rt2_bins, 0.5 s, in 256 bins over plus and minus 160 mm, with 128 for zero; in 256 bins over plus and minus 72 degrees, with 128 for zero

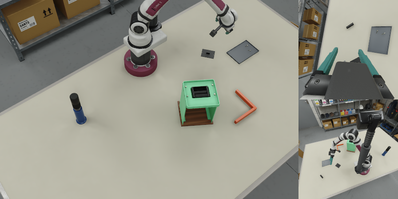R 162 385 926, -40 44 -80, 91 8 -41, 68. Camera 899 -643 2135, -43 33 -84, 61 79 0

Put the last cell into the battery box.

0 79 202 85 152 116 164 39
